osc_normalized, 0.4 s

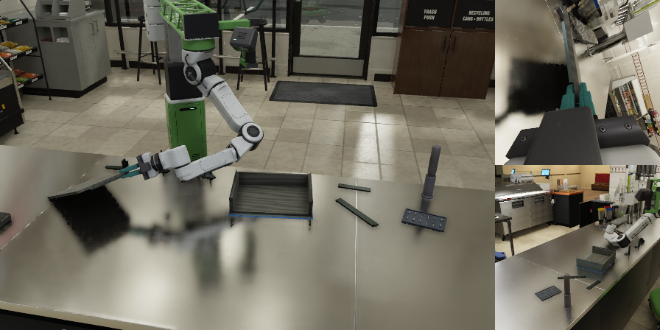R 629 -383 132, -23 -93 -30, -38 -20 90, 11. Base. Camera 2275 -426 965, -85 28 -45, 32 95 -1

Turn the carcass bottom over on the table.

[-0.055, -0.137, 0.299, 0.160, -0.203, -0.063, 1.00, 0.000, 0.000, 0.000]
